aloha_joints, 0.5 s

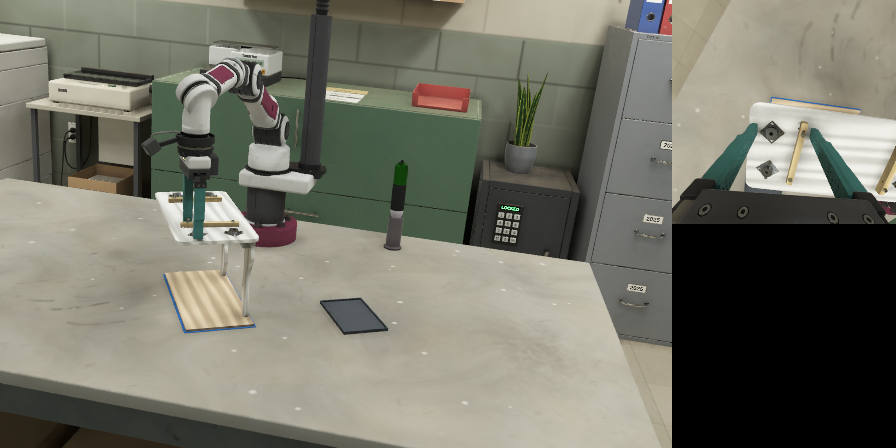R joints -1 53 42 -32 102 -155, 540 5 205, 0 0 -100, -83 -56 1, 76. Camera 1778 473 669, -94 -15 -32, -19 98 9
[-0.010, 0.932, 0.735, -0.551, 1.781, -2.709, 0.95]

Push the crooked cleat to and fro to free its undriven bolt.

[-0.011, 0.935, 0.701, -0.574, 1.826, -2.731, 0.95]
